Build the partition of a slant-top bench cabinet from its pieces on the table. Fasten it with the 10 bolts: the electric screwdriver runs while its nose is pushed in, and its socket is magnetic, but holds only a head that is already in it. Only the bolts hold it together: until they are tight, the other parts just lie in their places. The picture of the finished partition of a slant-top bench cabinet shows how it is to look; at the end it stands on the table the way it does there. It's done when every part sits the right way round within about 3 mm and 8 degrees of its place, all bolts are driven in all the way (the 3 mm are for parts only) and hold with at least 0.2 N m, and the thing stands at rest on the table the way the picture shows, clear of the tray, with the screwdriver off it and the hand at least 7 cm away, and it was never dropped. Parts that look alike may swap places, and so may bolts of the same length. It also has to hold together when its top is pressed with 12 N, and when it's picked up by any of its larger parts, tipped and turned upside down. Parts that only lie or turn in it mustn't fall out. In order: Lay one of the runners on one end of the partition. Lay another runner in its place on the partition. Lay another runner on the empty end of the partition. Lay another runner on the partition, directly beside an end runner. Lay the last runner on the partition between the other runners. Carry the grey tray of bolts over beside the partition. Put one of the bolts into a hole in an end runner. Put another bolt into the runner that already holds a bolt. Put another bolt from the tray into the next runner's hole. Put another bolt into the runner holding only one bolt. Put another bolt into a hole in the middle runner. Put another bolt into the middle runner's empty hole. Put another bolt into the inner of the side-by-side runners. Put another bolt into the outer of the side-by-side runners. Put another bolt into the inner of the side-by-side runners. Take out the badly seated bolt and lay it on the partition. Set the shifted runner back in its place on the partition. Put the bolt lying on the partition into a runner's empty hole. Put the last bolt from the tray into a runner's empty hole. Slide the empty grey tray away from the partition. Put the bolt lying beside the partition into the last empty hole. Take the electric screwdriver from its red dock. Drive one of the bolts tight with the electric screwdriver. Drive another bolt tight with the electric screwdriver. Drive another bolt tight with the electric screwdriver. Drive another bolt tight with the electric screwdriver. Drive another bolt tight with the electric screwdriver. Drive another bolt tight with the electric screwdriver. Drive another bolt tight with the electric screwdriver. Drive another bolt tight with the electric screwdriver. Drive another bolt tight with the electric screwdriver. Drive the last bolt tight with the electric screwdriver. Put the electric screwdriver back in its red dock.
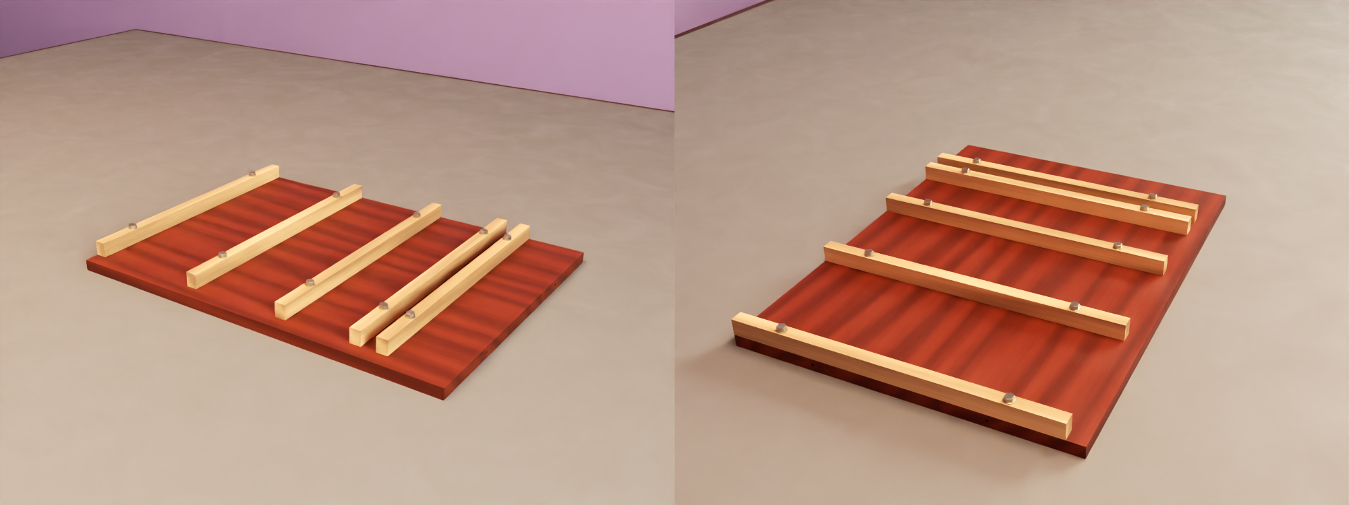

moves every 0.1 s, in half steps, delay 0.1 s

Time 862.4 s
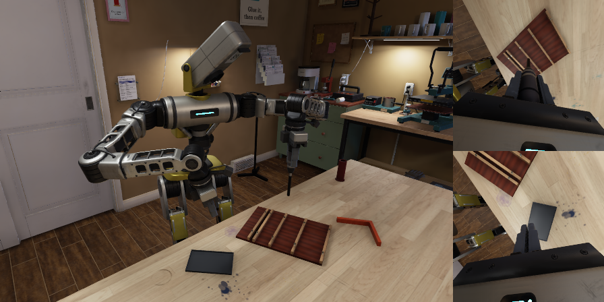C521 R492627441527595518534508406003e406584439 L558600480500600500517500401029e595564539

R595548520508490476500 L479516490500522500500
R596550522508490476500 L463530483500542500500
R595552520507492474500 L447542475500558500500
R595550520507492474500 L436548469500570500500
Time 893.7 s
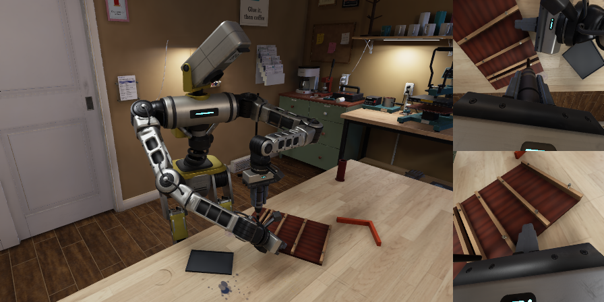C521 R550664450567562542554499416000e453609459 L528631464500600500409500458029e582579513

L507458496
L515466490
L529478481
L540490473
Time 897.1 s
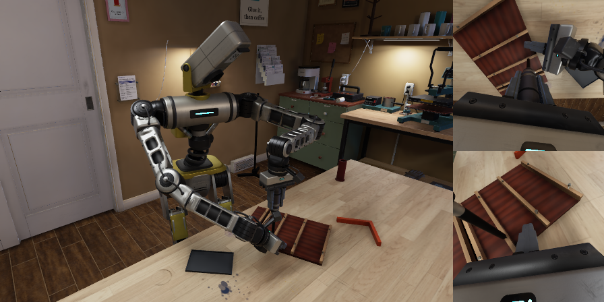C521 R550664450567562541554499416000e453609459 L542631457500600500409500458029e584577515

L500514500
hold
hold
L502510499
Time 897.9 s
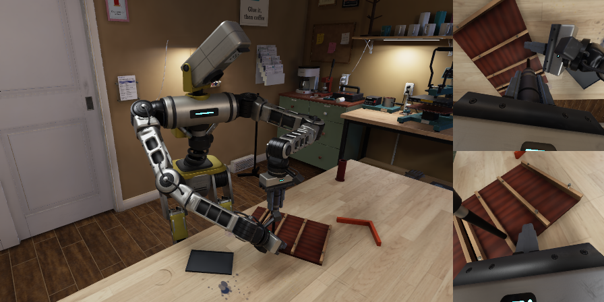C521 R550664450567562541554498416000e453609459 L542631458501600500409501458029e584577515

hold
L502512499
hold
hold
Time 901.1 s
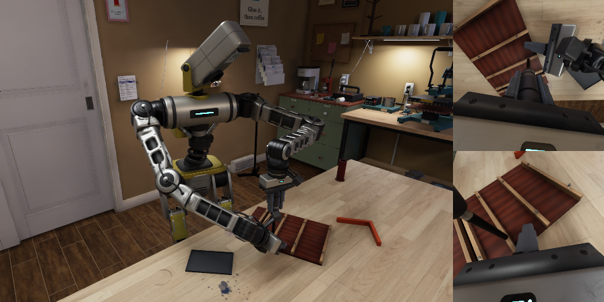C521 R550664450567562541554499416000e453609459 L542633458501600500409501458029e584578516

L502512499
hold
hold
hold
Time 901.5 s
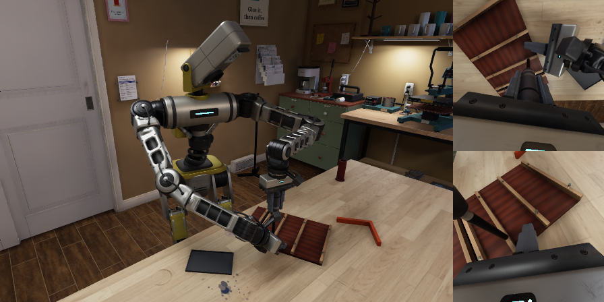C521 R550664450567562541554498416000e453609459 L542633458500600500409501458029e584578516

hold
hold
hold
hold
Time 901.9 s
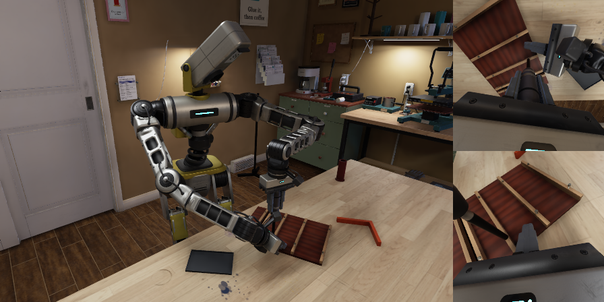C521 R550664450567562541554498416000e453609459 L542633458500600500409500458029e584578516

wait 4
L499504498
L499496498
L500484500
L504470498
L510460493
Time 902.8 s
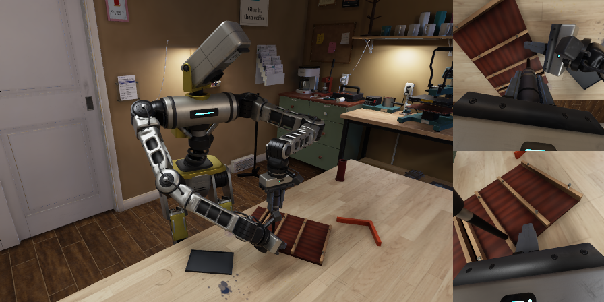C521 R550664450567562542554499416000e453609459 L541631458501600500409501458029e584577516

L522466485
L541478475
L557490467
L565502464
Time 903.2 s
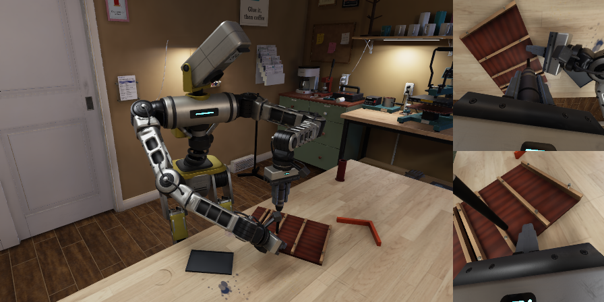C521 R550664450567562542554499416000e453609459 L546624455500600500409500458029e585574515

L561510466
L547510473
L530506479
L516502488
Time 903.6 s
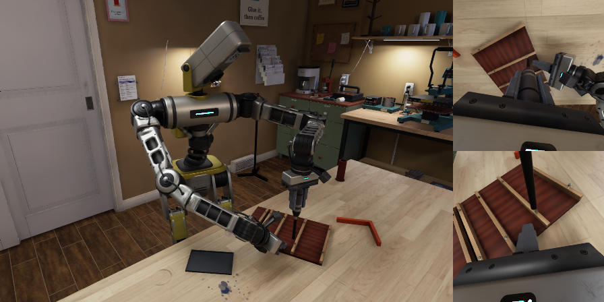C521 R550664450567562542554499416000e453609459 L559625447500600500409500458029e584573515

hold
hold
hold
hold
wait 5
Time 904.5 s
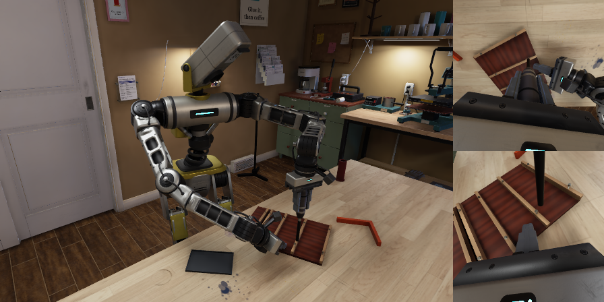C521 R550664450567562542554499416000e453609459 L561626447500600500409500458029e584573515

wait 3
L500504500
L497510504
L496514506
L497516508
L499514507
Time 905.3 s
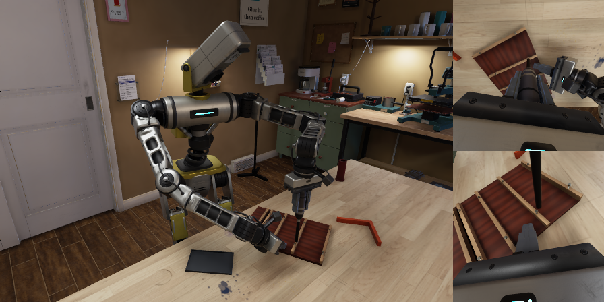C521 R550664450567562542554499416000e453609459 L560627448500600500409500458029e584574515

L499510503
L500508500
L501508497
L501508497
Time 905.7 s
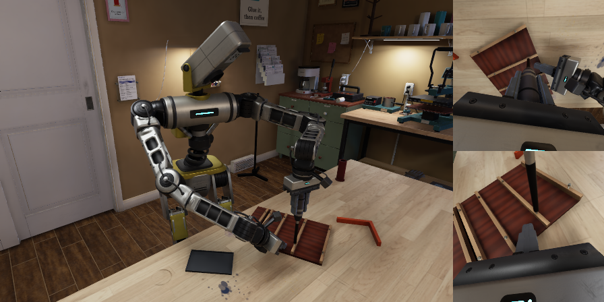C521 R550664450567562542554499416000e453609459 L559630449500600500409500458029e585575516

L499510498
L500516500
L500520500
L502518499501500502500
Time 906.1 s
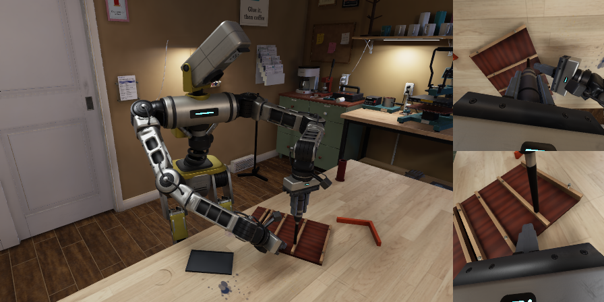C521 R550664450567562541554498416000e453609459 L559631448500600500409500458029e584576516

hold
hold
L499516498
hold
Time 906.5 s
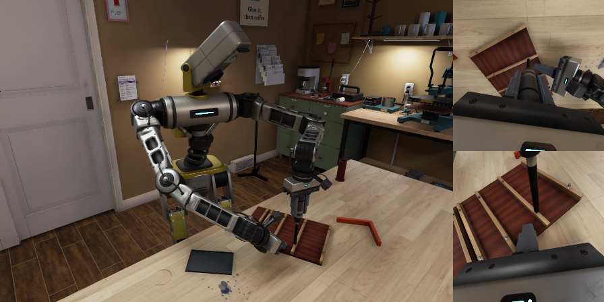C521 R550664450567562541554498416000e453609459 L559631448500600500409500458029e584576516

L500516500
hold
hold
hold
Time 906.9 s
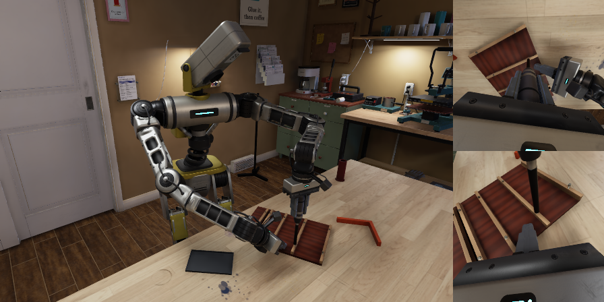C521 R550664450567562541554498416000e453609459 L559632448500600500409500458029e584576516

hold
hold
hold
hold
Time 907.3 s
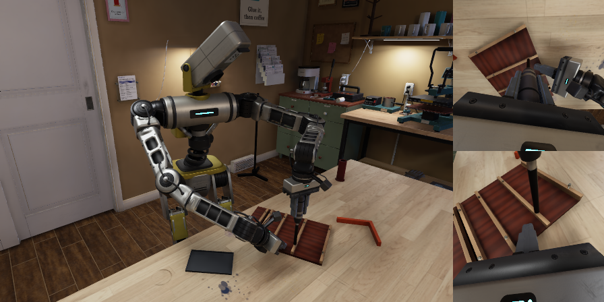C521 R550664450567562541554499416000e453609459 L559632448500600500409500458029e584576516

hold
hold
hold
hold
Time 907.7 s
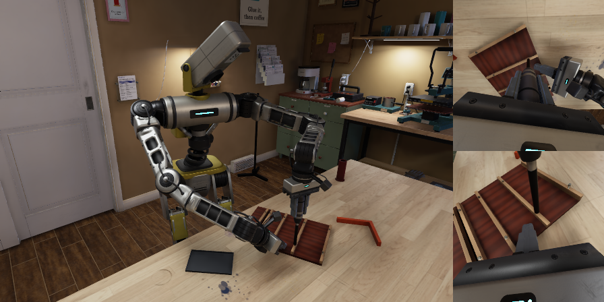C521 R550664450567562541554499416000e453609459 L559632448500600500409500458029e584576516

hold
L499512498
hold
hold
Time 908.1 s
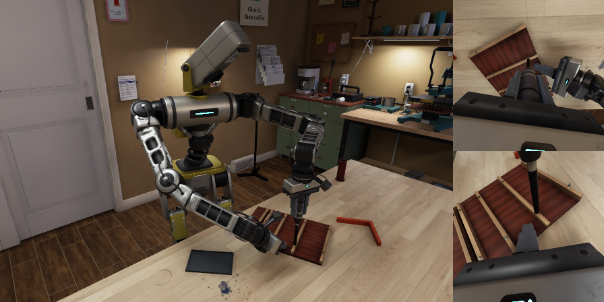C521 R550664450567562541554499416000e453609459 L559632448500600500409500458029e584576516

L500512500
hold
hold
hold
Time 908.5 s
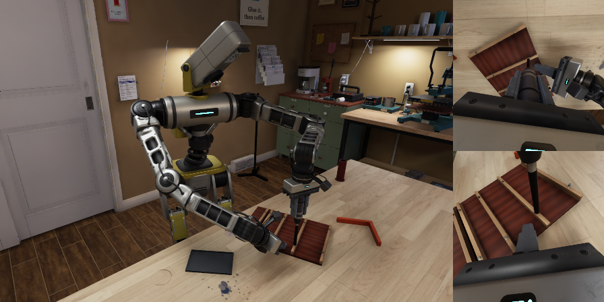C521 R550664450567562541554499416000e453609459 L559632448500600500409500458029e584576516

hold
hold
hold
hold
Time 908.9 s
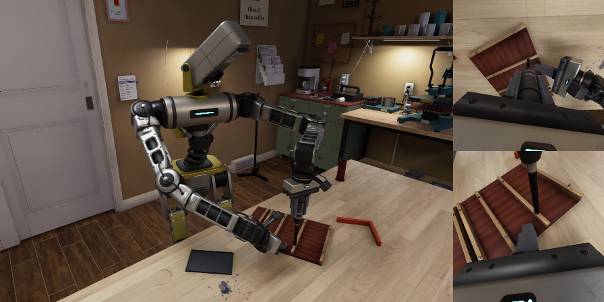C521 R550664450567562541554499416000e453609459 L559632448501600500409500458029e584576516

L500512500
hold
L500512500
hold
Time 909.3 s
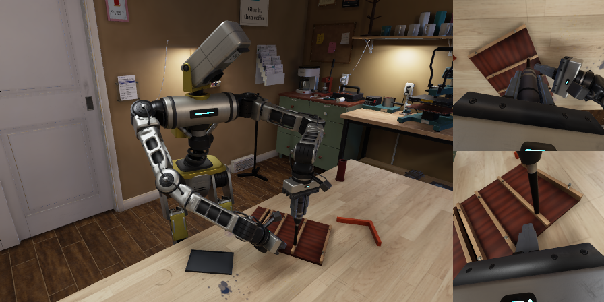C521 R550664450567562541554499416000e453609459 L559632448500600500409500458029e584576516

hold
L500512500
hold
L500512500
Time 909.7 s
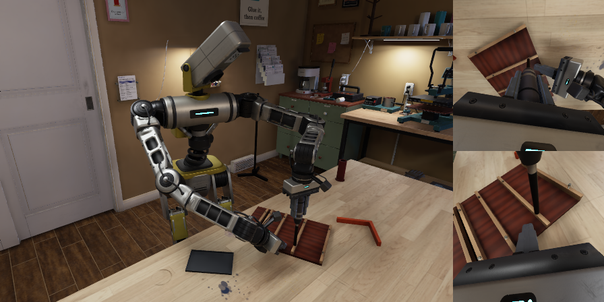C521 R550664450567562541554499416000e453609459 L559632448500600500409500458029e584576516

hold
L500512500
hold
hold
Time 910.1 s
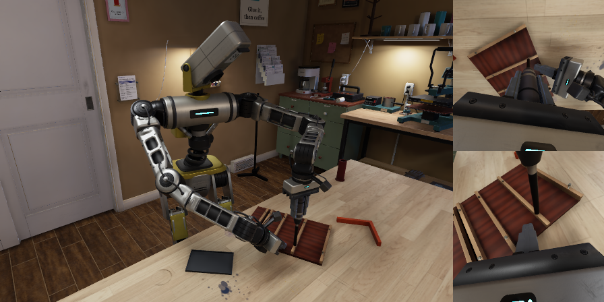C521 R550664450567562541554499416000e453609459 L559633448500600500409500458029e584577516

hold
L500512500
hold
hold
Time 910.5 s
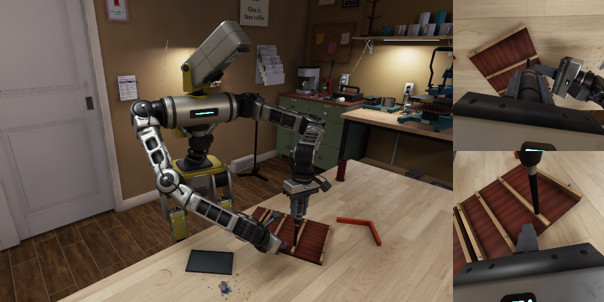C521 R550664450567562541554499416000e453609459 L559633448500600500410500457029e584577516

L499512498
hold
L500512500
hold
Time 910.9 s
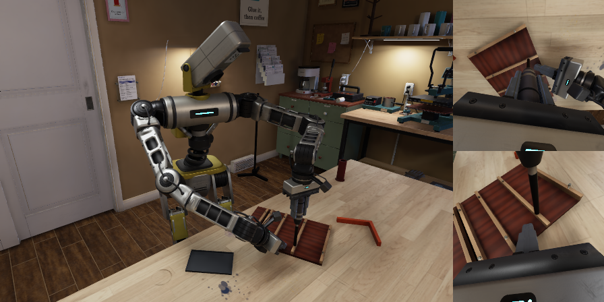C521 R550664450567562541554499416000e453609459 L559633448500600500409500458029e584577516

hold
hold
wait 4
L502504499
L502494499
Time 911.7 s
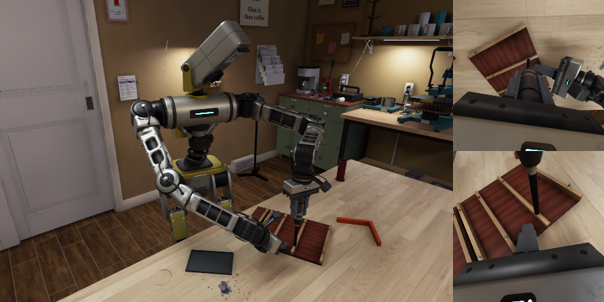C521 R550664450567562541554499416000e453609459 L559633448500600500409500458029e584577516

L502480499
L505464496
L513456489
L527466482
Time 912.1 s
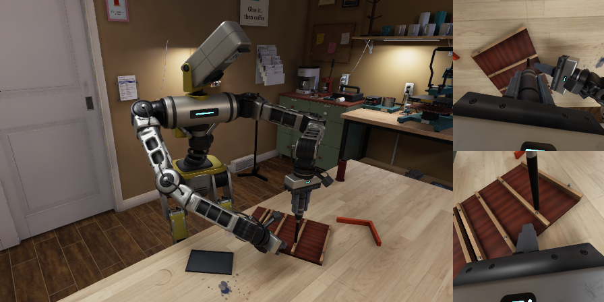C521 R550664450567562542554499416000e453609459 L560627448500600500409500458029e585575516

L548480470
L567494460
L575504457
L568510458
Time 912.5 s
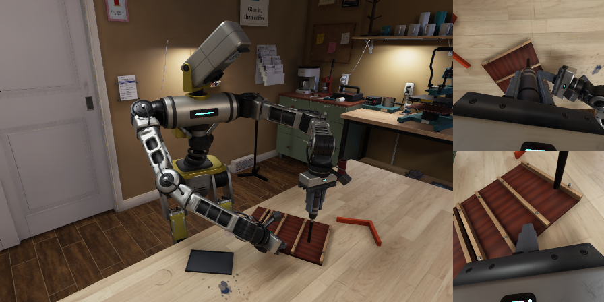C521 R550664450567562542554499416000e453609459 L573624440499600501409499458029e582571511

L553510467
L535506481
L518502491
L506502495
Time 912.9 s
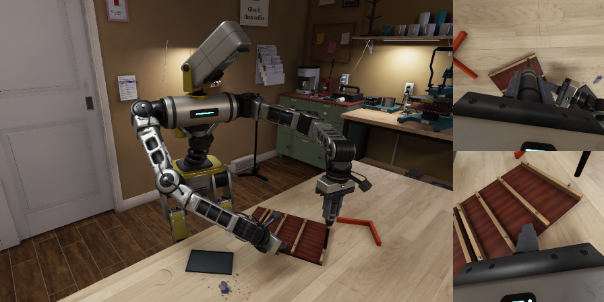C521 R550664450567562542554499416000e453609459 L581625436500600500409500458029e579571508

hold
hold
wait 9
L501502502
L498508505
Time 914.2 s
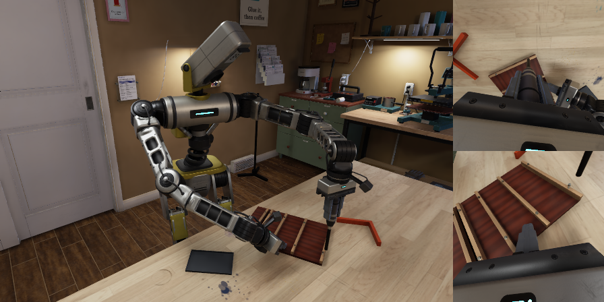C521 R550664450567562542554499416000e453609459 L582625435500600500409500458029e579571507

L496514506
L496516506
L497516508
L500512504
